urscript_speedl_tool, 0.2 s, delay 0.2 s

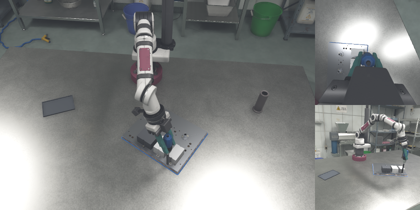R 40 789 492, 31 94 -17, -60 6 -80, 30. Camera 965, 0 76 65, 100 0 0

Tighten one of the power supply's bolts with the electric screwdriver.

speedl(in_tool([0.000, 0.000, 0.000, 0.00, 0.00, 0.00]), a=5)
rq_move(253)
